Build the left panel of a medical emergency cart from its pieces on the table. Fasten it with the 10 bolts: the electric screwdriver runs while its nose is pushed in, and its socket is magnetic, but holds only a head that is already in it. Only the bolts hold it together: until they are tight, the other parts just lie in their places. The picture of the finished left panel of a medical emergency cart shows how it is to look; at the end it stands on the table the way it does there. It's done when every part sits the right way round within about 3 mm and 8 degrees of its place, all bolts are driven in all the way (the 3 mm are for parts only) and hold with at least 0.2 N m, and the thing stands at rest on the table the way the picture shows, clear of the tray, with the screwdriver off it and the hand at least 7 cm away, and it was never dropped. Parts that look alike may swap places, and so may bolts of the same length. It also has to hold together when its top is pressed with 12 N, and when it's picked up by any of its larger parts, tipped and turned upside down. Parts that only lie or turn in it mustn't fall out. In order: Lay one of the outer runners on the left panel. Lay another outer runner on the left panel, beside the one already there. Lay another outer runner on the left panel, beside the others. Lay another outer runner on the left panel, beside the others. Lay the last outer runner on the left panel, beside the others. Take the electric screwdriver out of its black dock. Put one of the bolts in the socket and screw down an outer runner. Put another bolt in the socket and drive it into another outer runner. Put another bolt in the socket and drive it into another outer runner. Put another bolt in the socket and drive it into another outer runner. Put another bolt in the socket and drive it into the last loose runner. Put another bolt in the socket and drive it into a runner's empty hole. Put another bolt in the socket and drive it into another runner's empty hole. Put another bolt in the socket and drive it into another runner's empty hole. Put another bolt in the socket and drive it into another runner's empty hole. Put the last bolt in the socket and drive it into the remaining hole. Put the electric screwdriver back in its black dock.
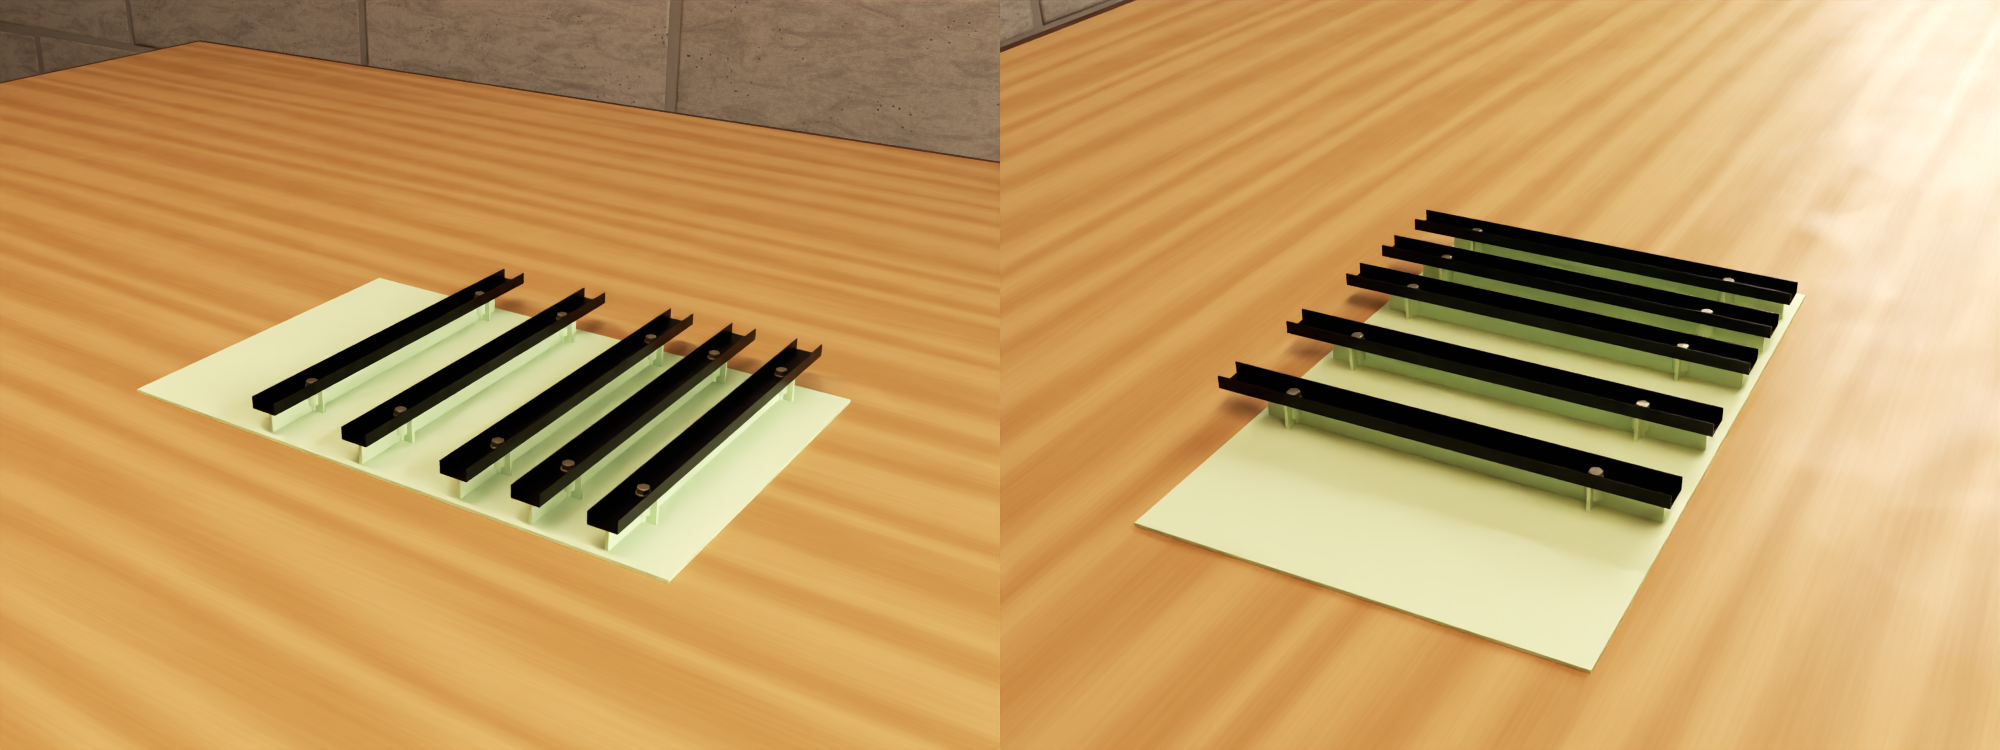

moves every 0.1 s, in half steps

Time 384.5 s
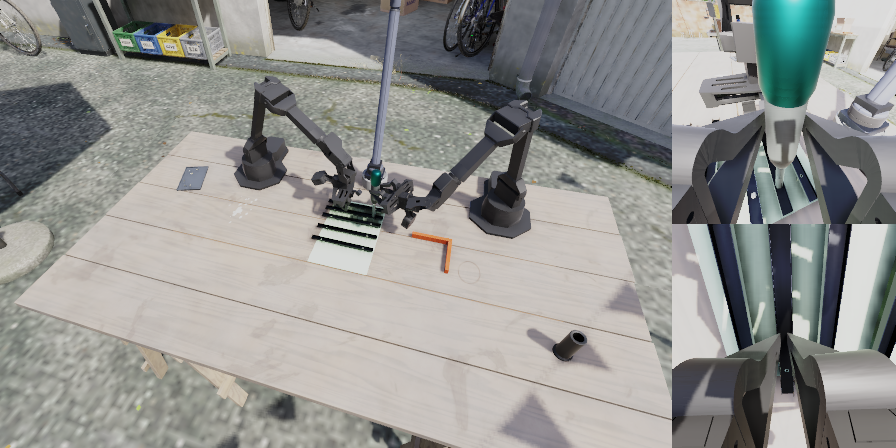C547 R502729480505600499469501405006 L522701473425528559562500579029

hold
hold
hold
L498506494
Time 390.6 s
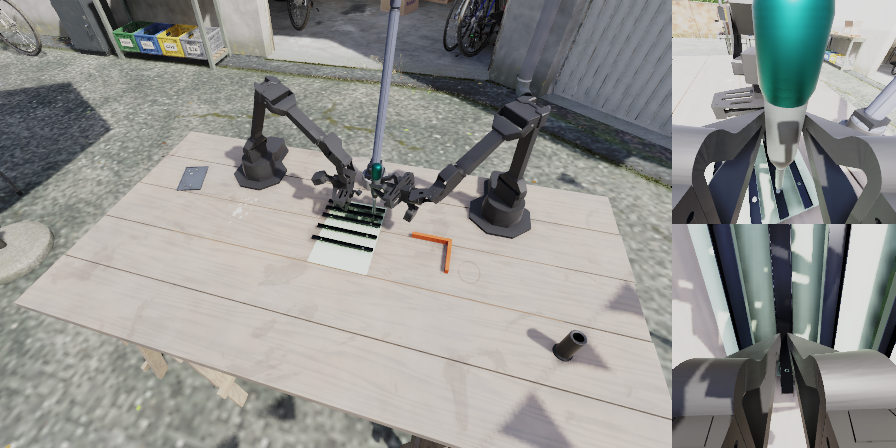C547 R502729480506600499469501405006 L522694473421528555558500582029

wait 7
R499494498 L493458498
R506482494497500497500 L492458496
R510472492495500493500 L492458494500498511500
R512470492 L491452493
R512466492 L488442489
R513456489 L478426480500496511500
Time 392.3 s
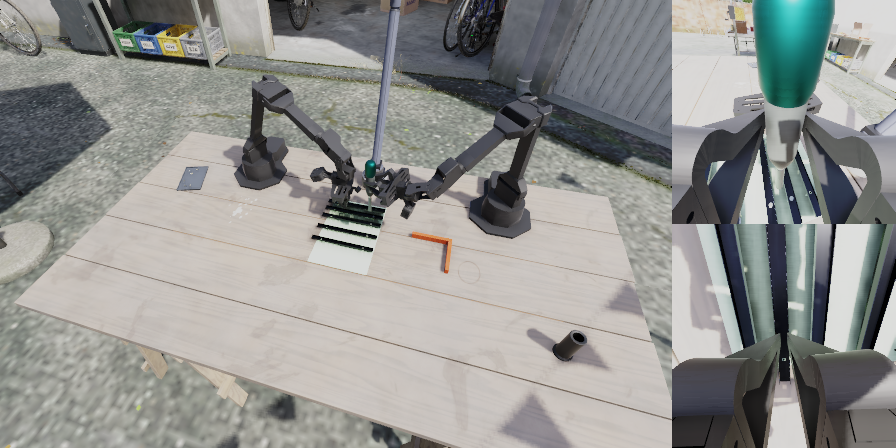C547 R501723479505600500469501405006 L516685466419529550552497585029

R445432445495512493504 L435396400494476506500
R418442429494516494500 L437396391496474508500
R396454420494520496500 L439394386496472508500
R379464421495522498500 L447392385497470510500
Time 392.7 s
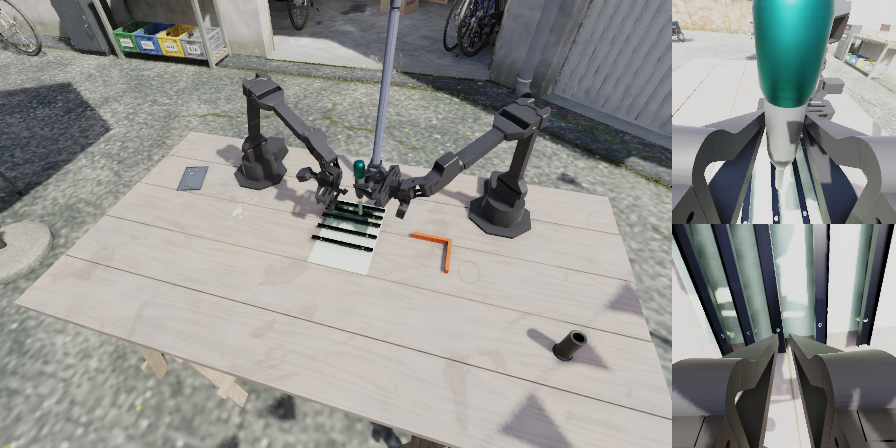C547 R488718469506600498461501408010 L506674450413530539540498592029

R371468426495522498500 L452386385495470510500
R365472435495522498500 L458382390496468512500
R364476444494522496500 L463380394496470514500
R361478453493524498500 L471384404494472515500
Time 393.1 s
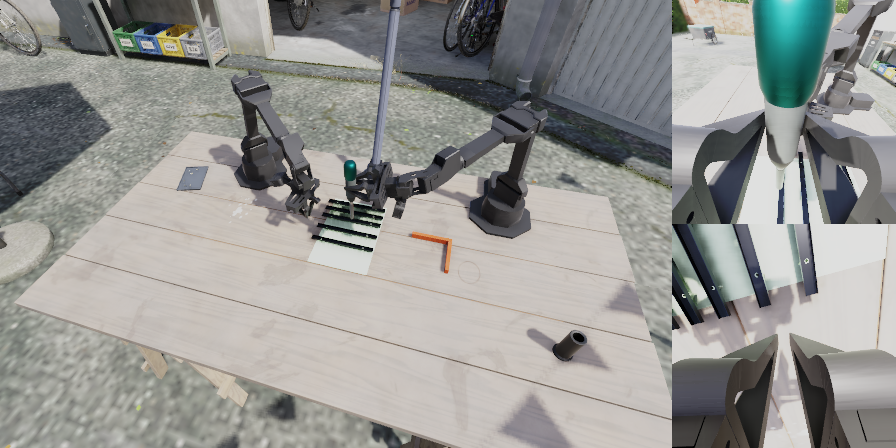C547 R466717459505600497450500413010 L500661433407528524524499597029

R360480464493524498500 L482392417494476515500
R357480473493524498500 L490406436496480514500
R356482482493524498500 L495422455
R352484490494526500500 L497438473497492510500
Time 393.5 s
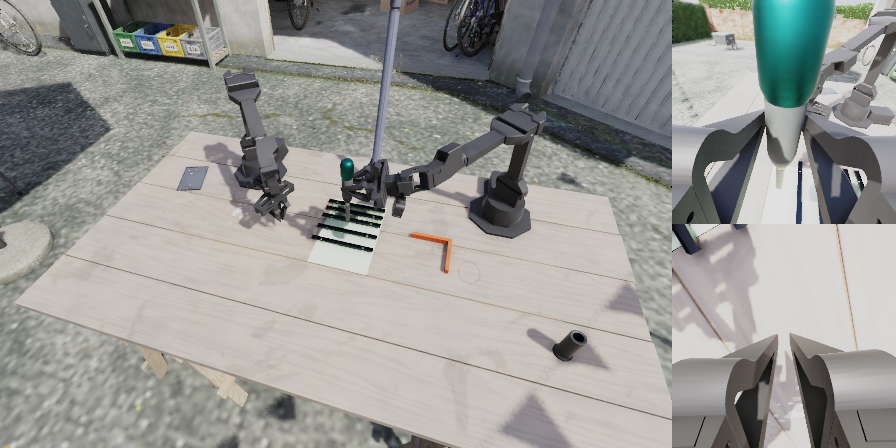C547 R444716455504600496439499421010 L498653424405526514515500599029

R353486498496526499500
R355484510496526499500
R357486520494526500500
R359488532494528500500
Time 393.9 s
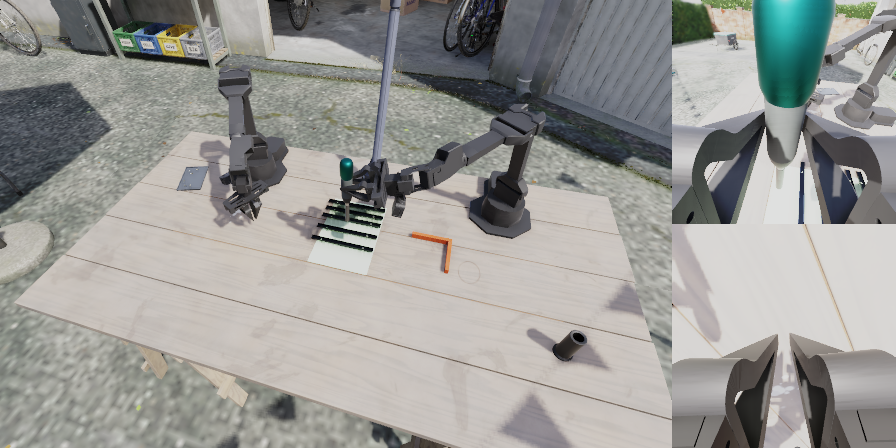C547 R420716457503600495428499430010 L498652423405526514514500599029

R362492542494528502500
R362494548494528502500
R366494553494528502500
R364494554496530501500
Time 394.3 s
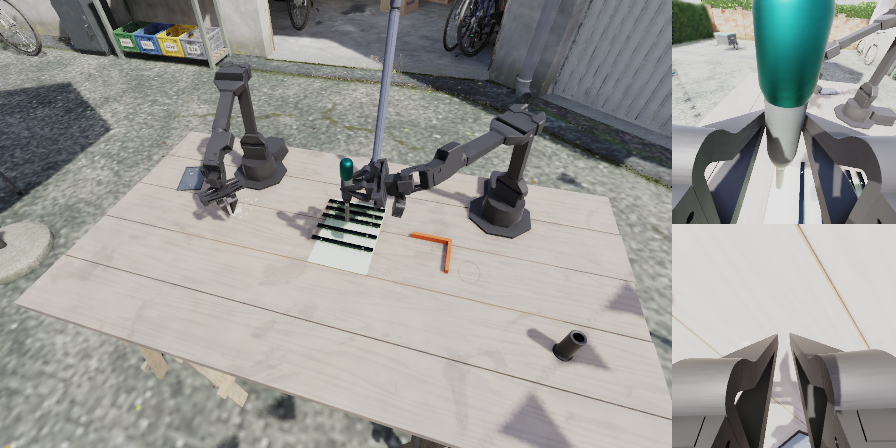C547 R398717465501600494419498442010 L498652423405526514514500599029

R364496554497532503500
R365500557499532503500
R369504562499532503500
R373502572499532503500
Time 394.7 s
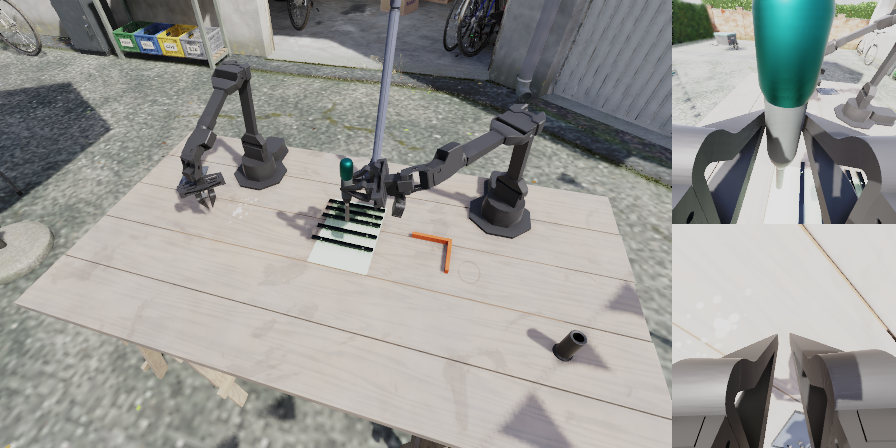C547 R377718475500600495410498457010 L498652423405526514514500599029

R378500581499532503500
R382502592499532503500
R389504602499534503500
R399504611499534503500
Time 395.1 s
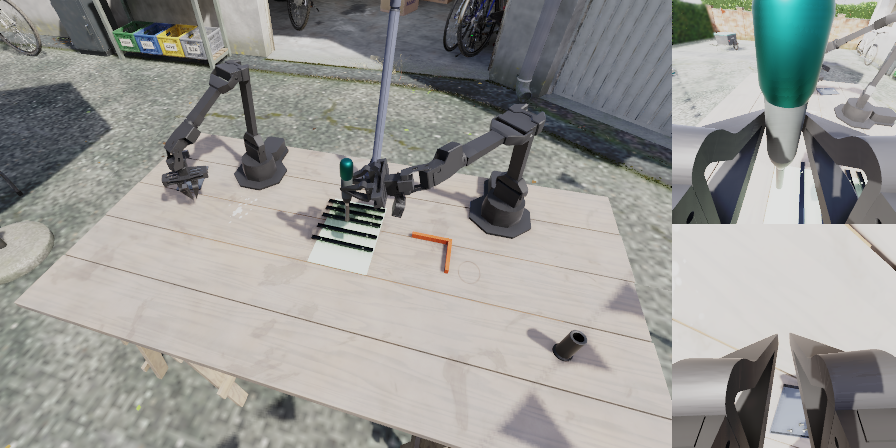C547 R358720490498600495403497474010 L498652423404526514514500599029

R410504618499534503500
R422502624499532503500
R433502625499532504500
R444506619499530504500
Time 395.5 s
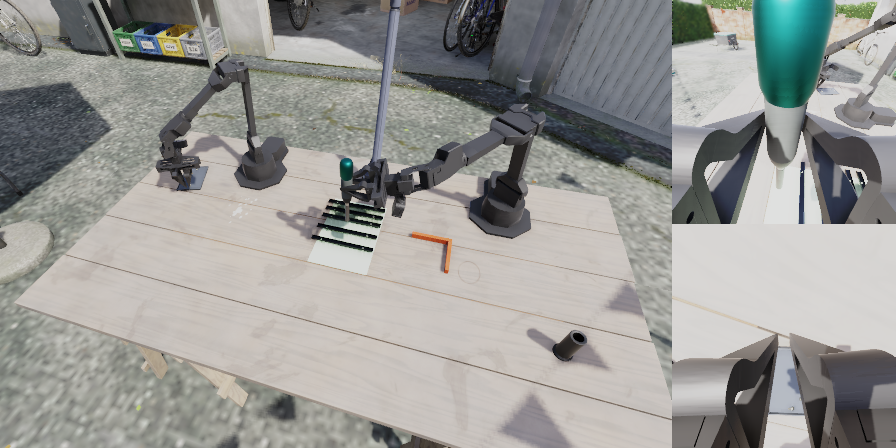C547 R346721509498600496400497492010 L498652423404526514514500599029

R456510606499526504500
R469518583499520504500
R481524560501514502500
R490526533
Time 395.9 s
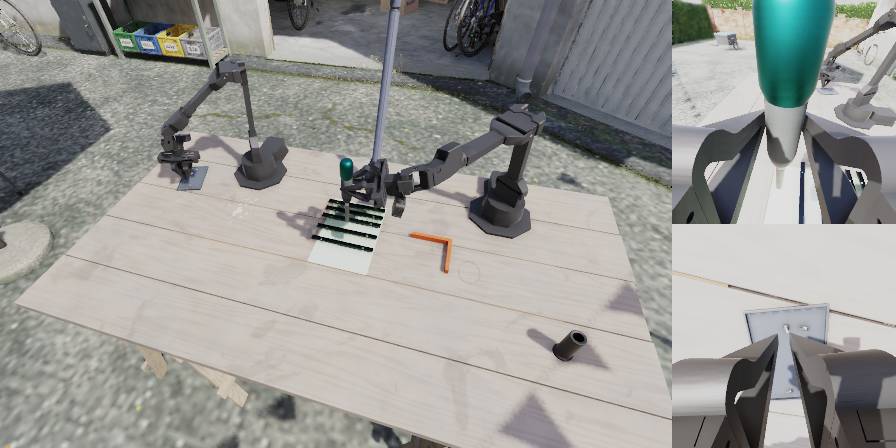C547 R341724522496600497400496503010 L498652423404526514514500599029

R495520517
R498512505
R497506503
hold
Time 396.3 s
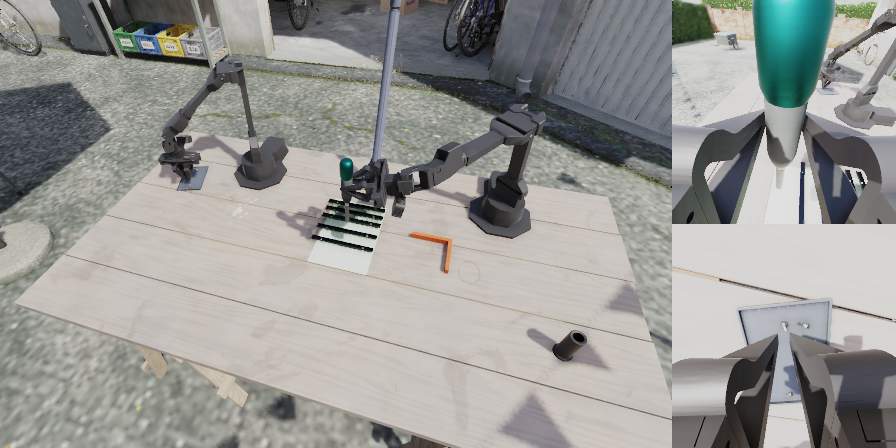C547 R341727523496600497400496504010 L498652423404526514514500599029

hold
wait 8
R499504503
R497510503
R497518503
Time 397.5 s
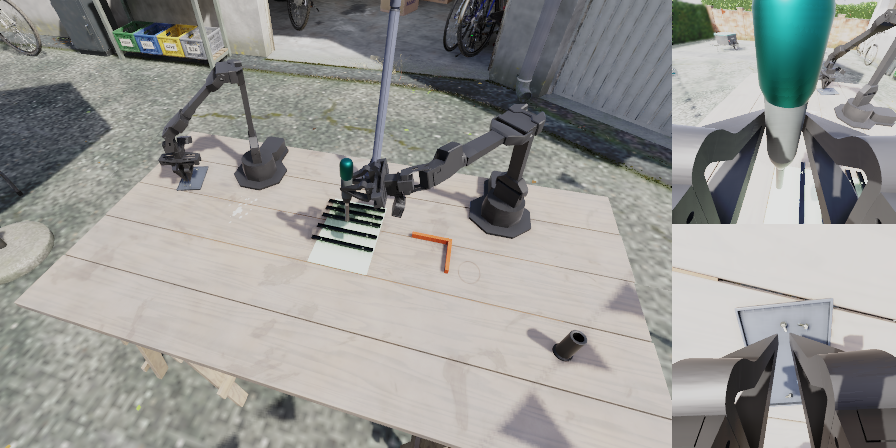C547 R341728523496600497400496504010 L497652423404526514514500599029

R495524504
R497524503
R497522503
R499516503
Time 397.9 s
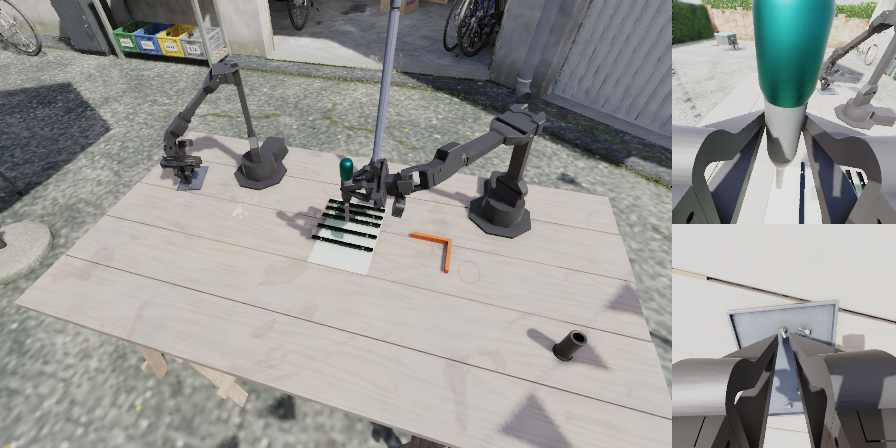C547 R341731523496600497400496504010 L497652423404526514514500599029

R499512503
hold
hold
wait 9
R499500503501500502490
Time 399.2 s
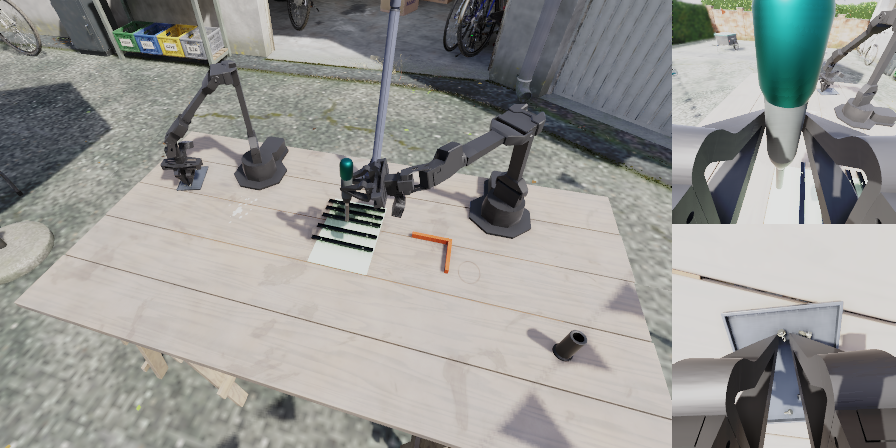C547 R341733524496600497400496504010 L497652423404526514514500599029

hold
hold
hold
hold
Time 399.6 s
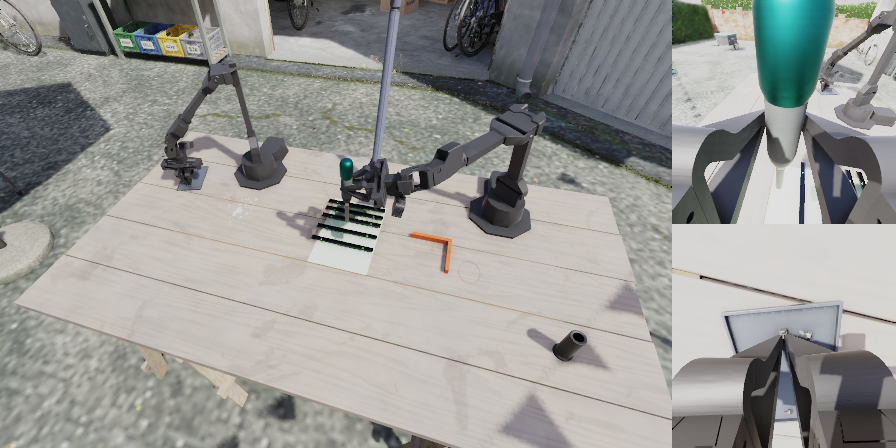C547 R341733524496600497400496504002 L497652423404526514514500599029

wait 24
R498498501
R491490499499500504500
R485480494498498507500
R483474495
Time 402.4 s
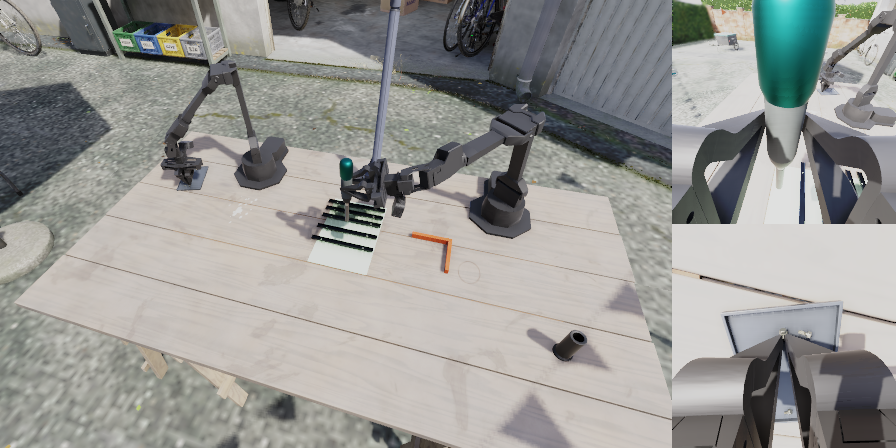C547 R341733524496600497400496503002 L497652423404526514514500599029

R483466493
R483456487496496508500
R483450474494494506500
R486452448489488506500 L504460499499498509500
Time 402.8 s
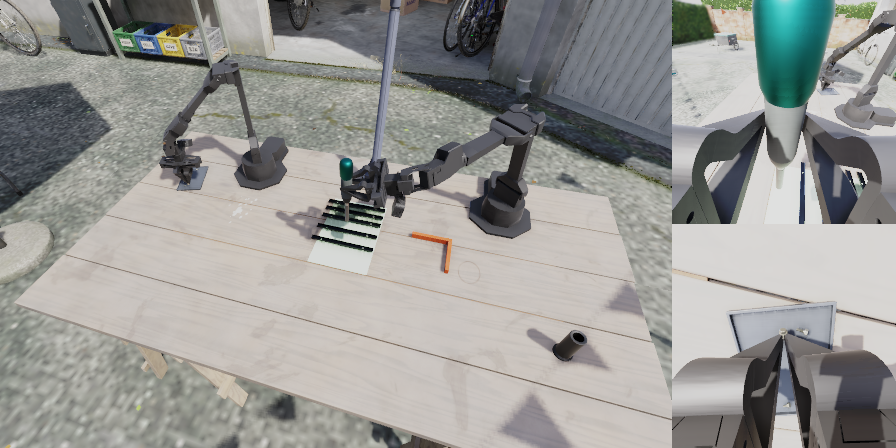C547 R340730523496600496400496503002 L497652423404526514514500599029

R491456420484484503500
R498464391478478503500
R505470367472474504500
R515474353470472504500
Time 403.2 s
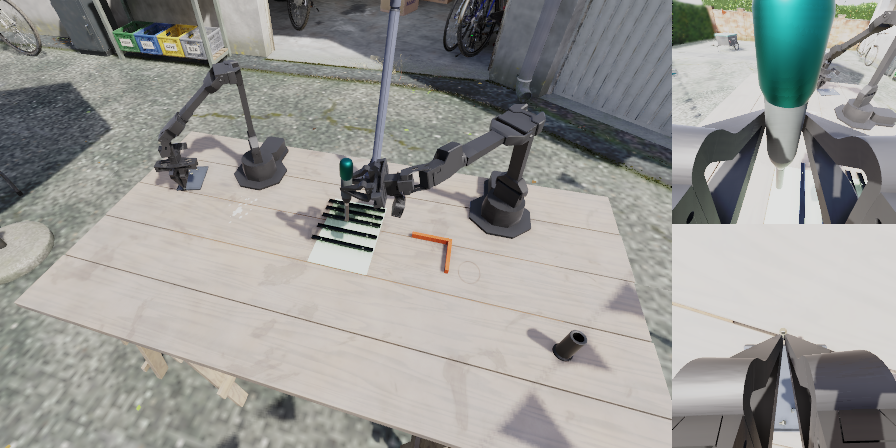C547 R342726509498599487400497493002 L497652423404526513514500599029

R523478346469472502500
R529478346468472500500
R536478348468472499500
R544478353470474498500
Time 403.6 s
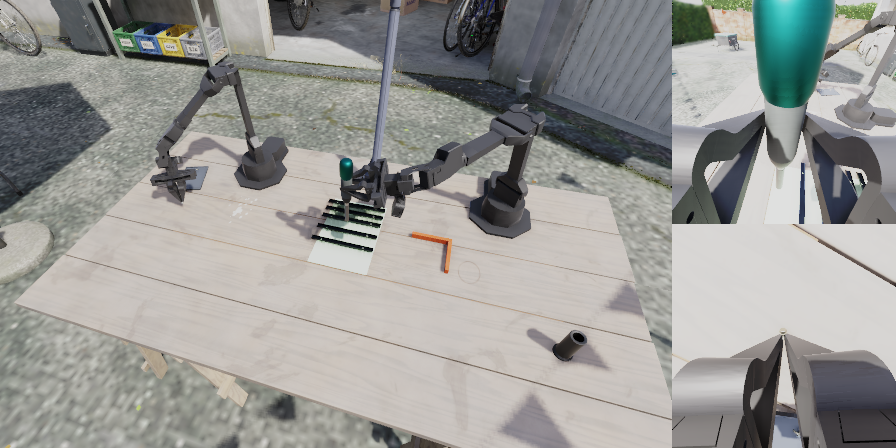C547 R347724486503596471403496478002 L497652423404526513514500599029

R554476356470474498500
R561472360469474496500
R568466362469474496500
R574462366470476493500
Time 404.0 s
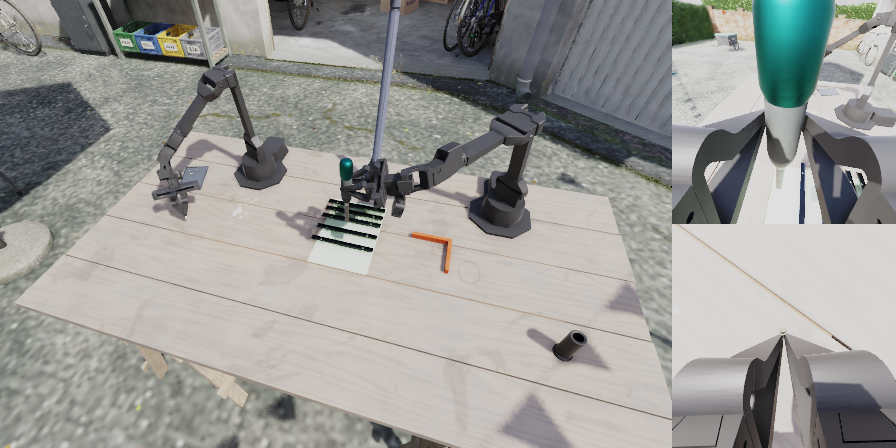C547 R358722465511590458407495465002 L497652423404526513514500599029

R580462371470476493500
R588462376470476493500
R596460380472476493500
R602460386471478491500
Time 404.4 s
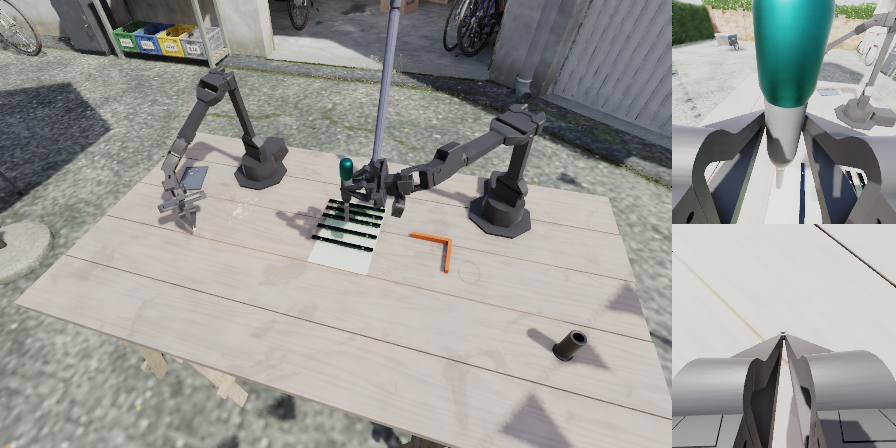C547 R372719447522583449412495453002 L497652422404526513514500599029

R609460392473478490500
R613460399473478490500
R619458404473480490500
R622458411475480488500
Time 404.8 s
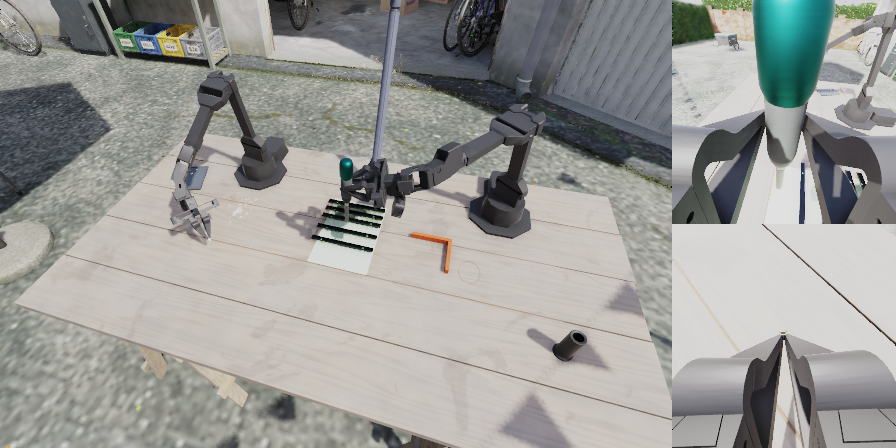C547 R390715432534575443418494443002 L497652422404526513514500599029

R625458416475480488500
R626456424476480485500
R631456431476480485500
R636456440478482484500
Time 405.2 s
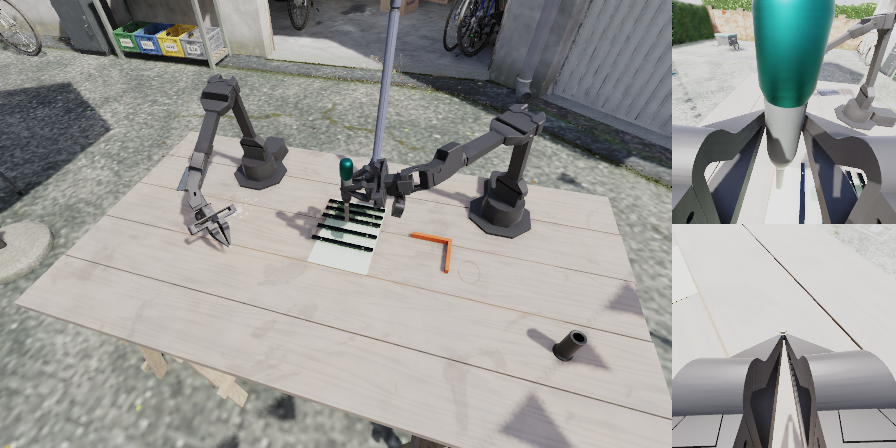C547 R411711421546565440424493435002 L497652422404526513514500599029

R640456447478482484500
R645454454480482484500
R644452458480482484500
R645450467481484483500
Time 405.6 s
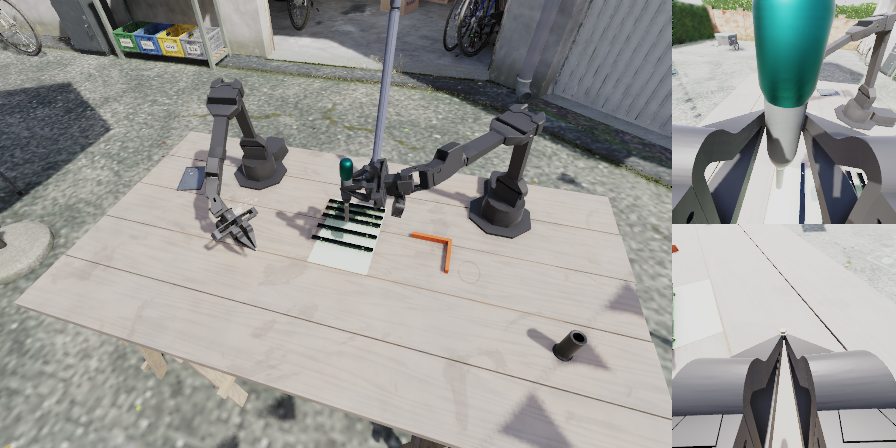C547 R433707415557555440431494428002 L497652422404526513514500599029

R648452474483484481500
R648452482483484481500
R649452491485484480500
R647454498485484482500
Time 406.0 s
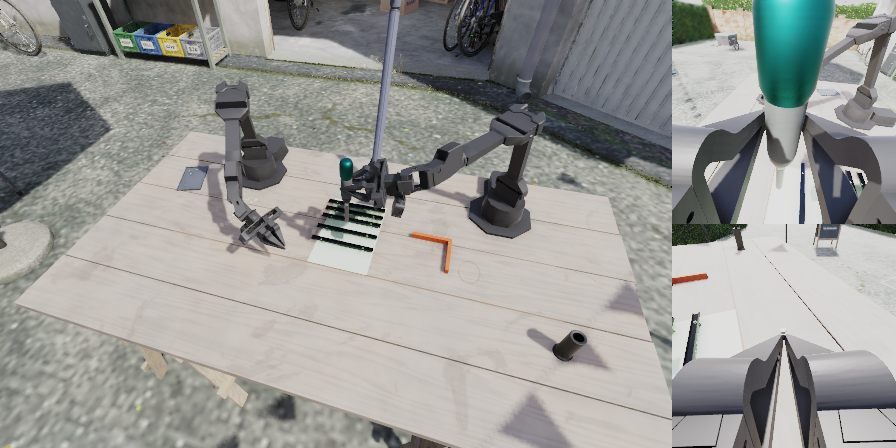C547 R456703413568546442437495423002 L497652422404526513514500599029

R646456505487484481500
R646456511487486481500
R645454515489486481500
R639454524491486480500
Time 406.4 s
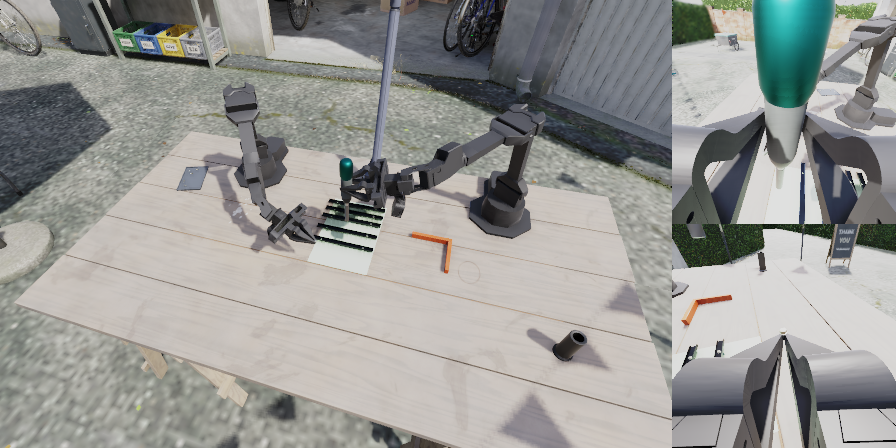C547 R479700415576537446443497418002 L497652422404526513514500599029

R628450527492488482500
R605436527492490484500
R577422522490494484500
R549420513
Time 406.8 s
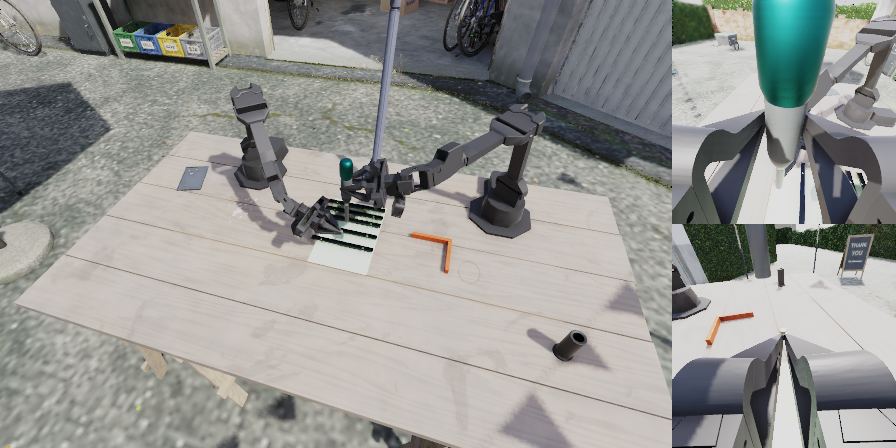C547 R497696421582531451449500414002 L497652422404526513514500599029

R527418503
R513418500490500491500
R508424497
hold
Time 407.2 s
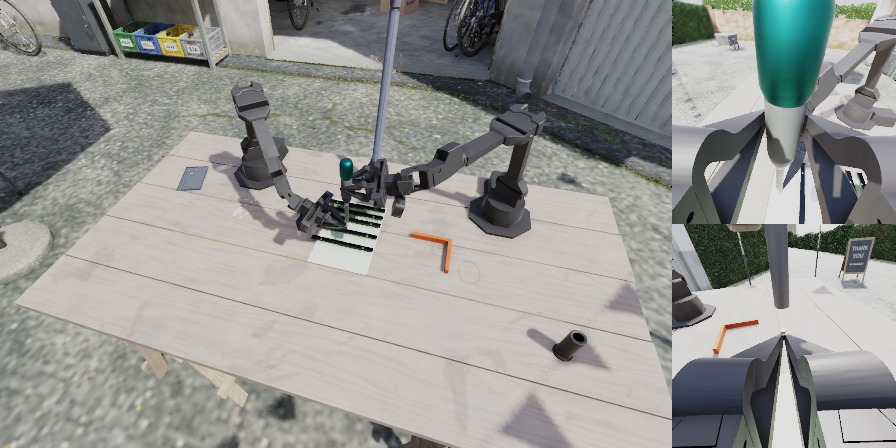C547 R499692422582529451449501414002 L497652422404526513514500599029

hold
hold
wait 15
R503446497
R499446496
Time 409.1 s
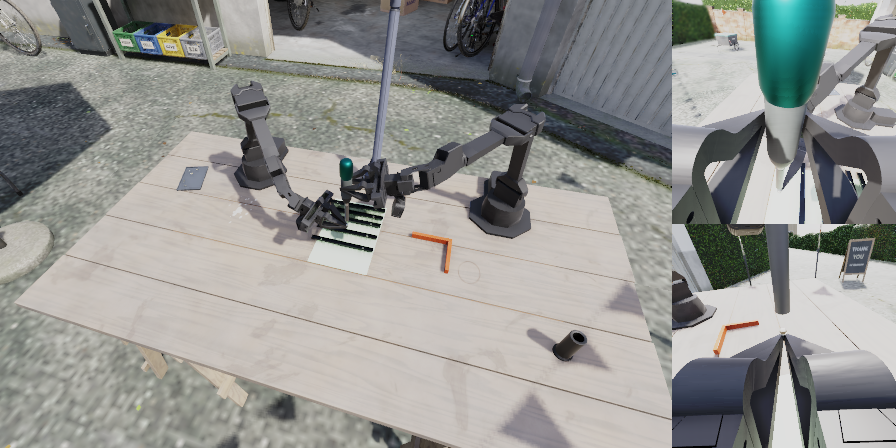C547 R499691422583529451449501414002 L497652422404526513514500599029

R498438494
R495426493
R495422491
R495422491489502493500
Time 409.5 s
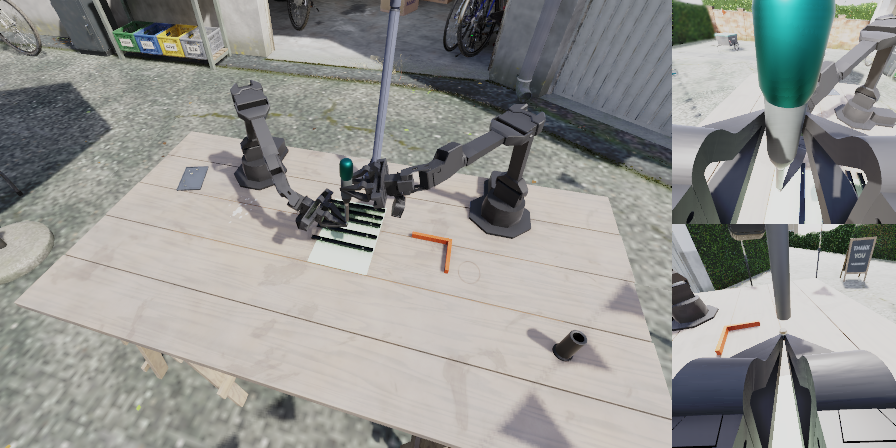C547 R499689422583529452449502414002 L497652422404526513514500599029

R497428492
R498432494
R500436494
hold
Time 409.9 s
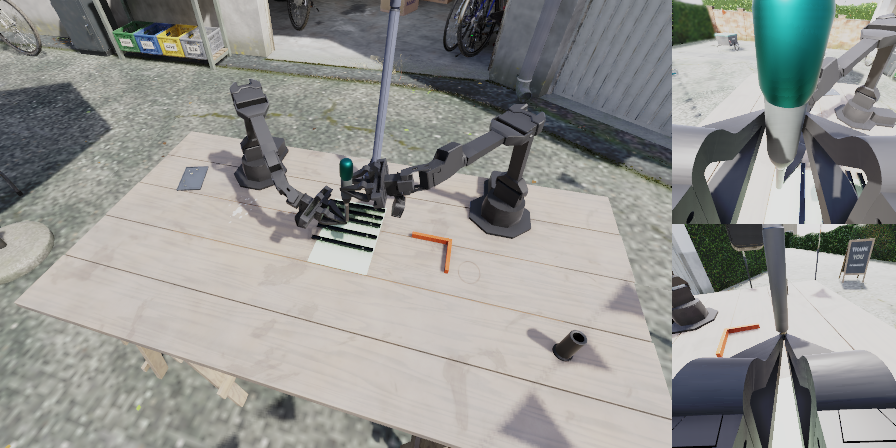C547 R499687421583529452449501414002 L497652422404526513514500599029

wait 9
L504464501
R502446499 L504470499
R503448503491498493500 L502476499498498505500
R506446504489498493500 L504484499
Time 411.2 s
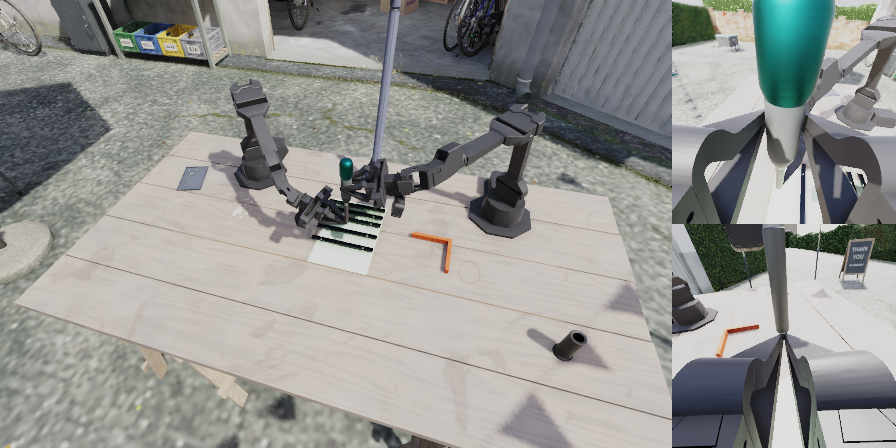C547 R499686421583528452449501414002 L497652422404525513513500599029

R508442506 L504488499499500503500
R510440505489498493500
L504486499
R509448501491498493500 L503480497497500503500
R508456499493498492500 L501474497
R507456495495496491500 L501474497496502506500
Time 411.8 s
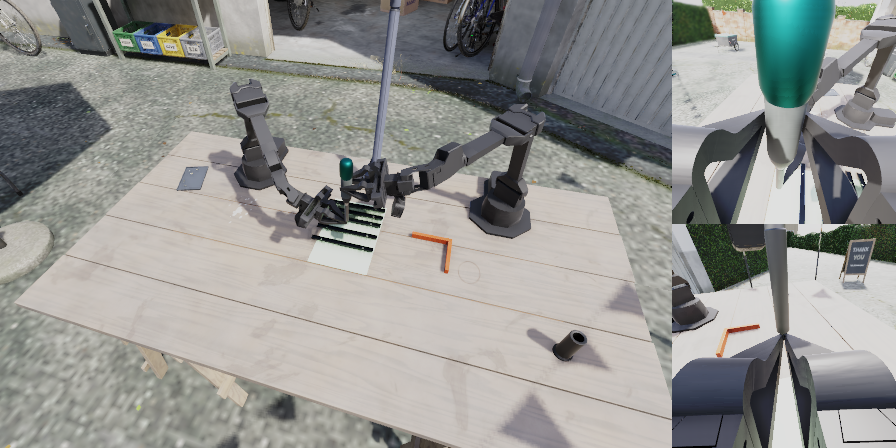C547 R499686421583528452450501414002 L497652422404526513514500599029

R504454494493492492500 L501474497496508506500
R506454492493486492500 L501476497496514506500
R506452492491482493500 L501476497498518505500
R506454492491478493500 L501476497498520505500
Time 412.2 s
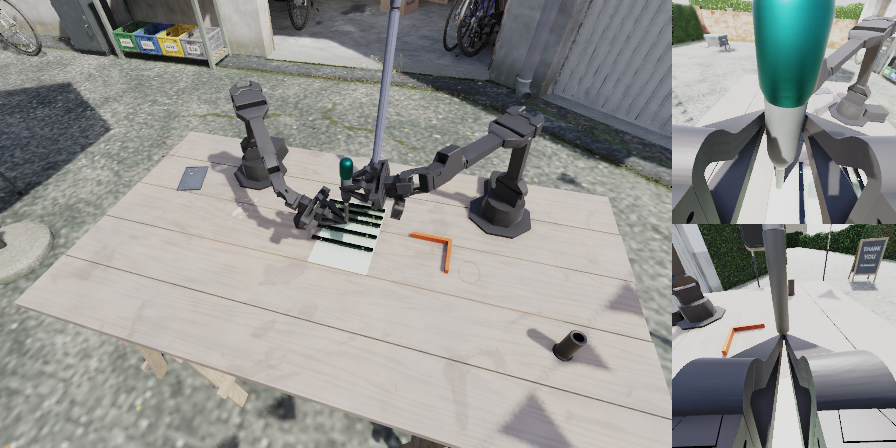C547 R499686421586528458456502410002 L497652423406526521521500598029

R506454492491478493500 L502476499498522505500
R506454492491478493500 L502476499495522504500
R506454492491478493500 L502478499495524504500
R506454492491476493500 L502478499497522503500
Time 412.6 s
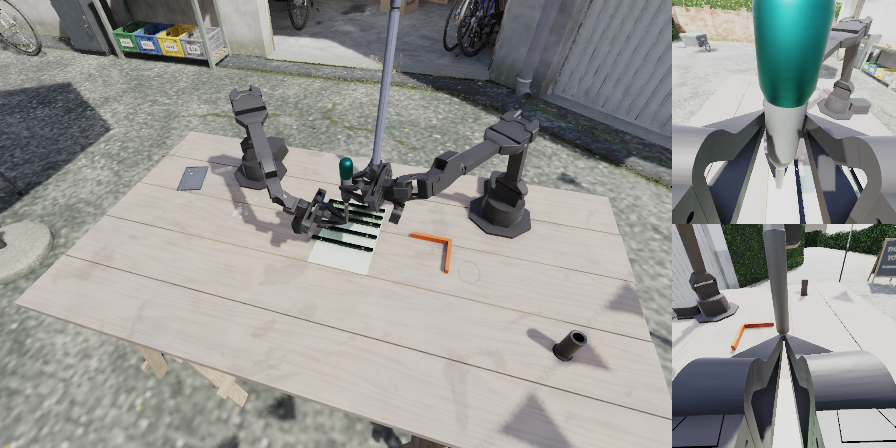C547 R499686421591527469467501406001 L497652423409526532534500594029

R506456492492476494500 L502478499499522504500
R504456492492476494500 L503478501499522504500
R504456494492476494500 L504478501499522504500
R504454494491478493500 L503476503498524505500
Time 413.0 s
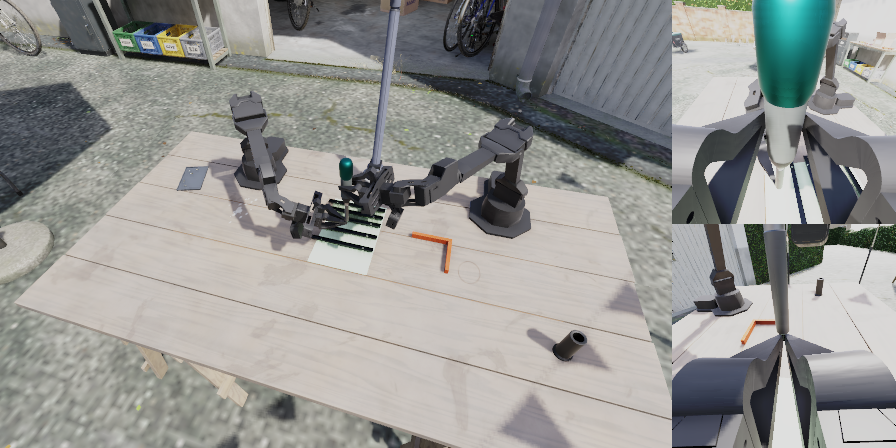C547 R500685421594527481480501402002 L497652424414526544545500589029

R504454494491478493500 L503476503498524505500
R504454492491478493500 L504476501498524505500
R504456494494476494500 L504478501499522504500
R504456494494476494500 L504478501499522504500
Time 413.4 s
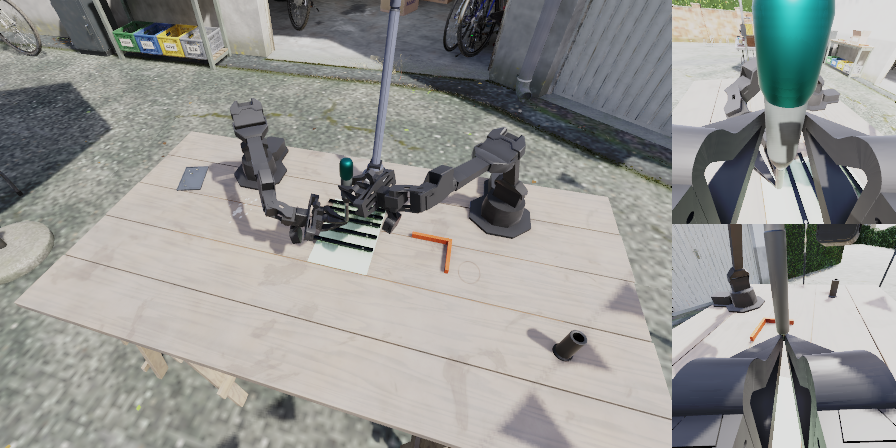C547 R500685421596527493493501400002 L498652424420526555556500583029

R502456495491476493500 L505478502499522504500
R502456495491478493500 L505476502498524505500
R502456495491478493500 L506478504498522505500
R502456495494482494500 L505478502498520505500
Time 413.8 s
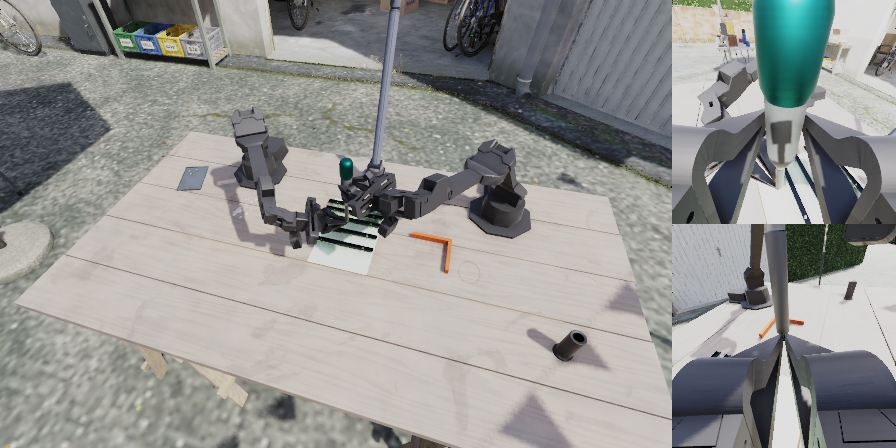C547 R501685421596526506506500400002 L498652424428525564566500575029

R501456497492486494500 L506476504498514505500
R503446501491492493500 L507470508496508506500
R502440506489498491500 L508464512494502506500
R502442506491504493500 L510462511494498508500
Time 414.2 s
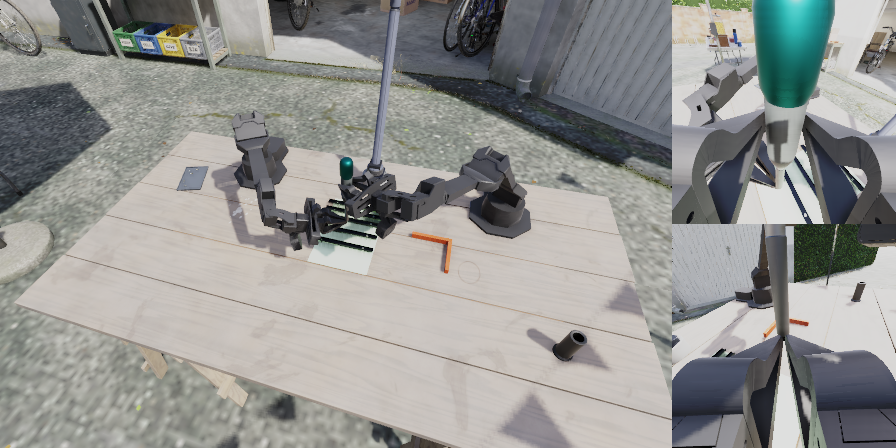C547 R501684421596526510510499401002 L498651425431525567570500572029

R501444504 L510464509496496508500
R501450504492504494500 L510460509496496508500
R501454502492504494500 L509454507
hold
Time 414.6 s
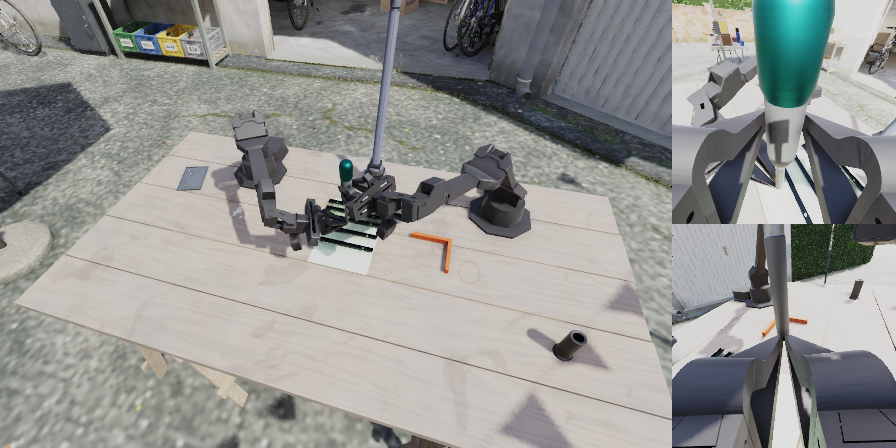C547 R501686421596526508508500400002 L498653424430526566568500573029

R501452502
hold
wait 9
R499450503490500495514
R499450503490500495511
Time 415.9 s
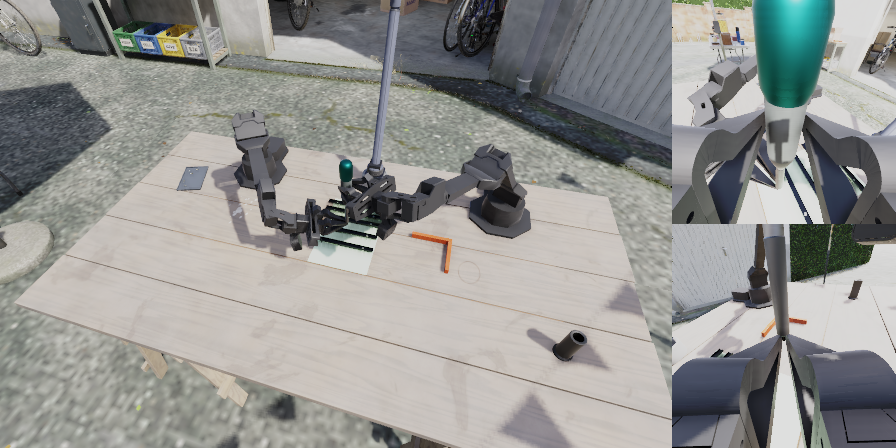C547 R501686421596526507508500400008 L498653424430526566568499573029

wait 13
R499452503
hold
hold
hold
hold
hold
hold
hold
hold
L510448509
R490452501 L510444509496500512500
R481454500 L510438511494500513500
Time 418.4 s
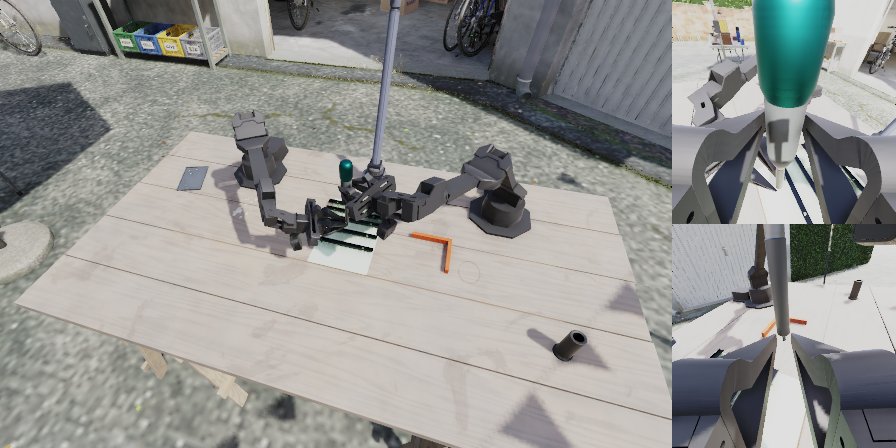C547 R501685421596526508508500400013 L498653424430526566568499573029

R463458498 L512436511
R451464494
R449466494492502496500 L512436511
R458464495
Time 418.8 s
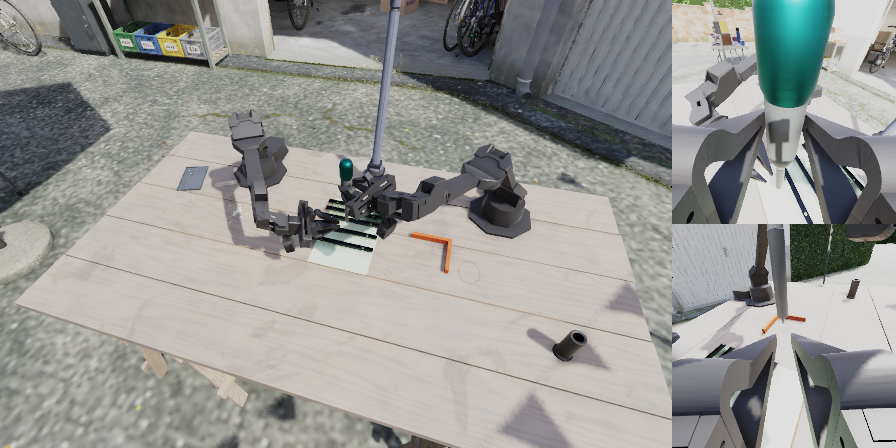C547 R495686420596526507508500400013 L498652424429526566568500573029

R474462498
L513440512
L513440512496500512500
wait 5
R499458504
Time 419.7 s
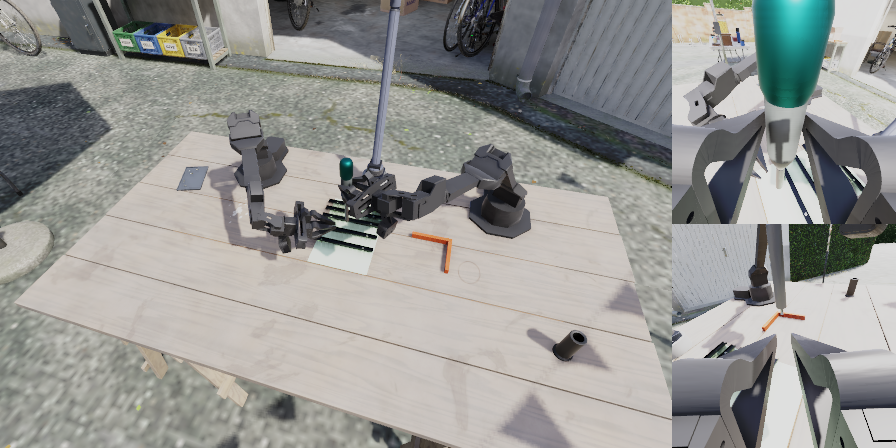C547 R493686419596526507507500400013 L498652424429526566568500573029

R505460507493500498508
R509466514496500501500
R514474523500498506500
R525488540508496516500
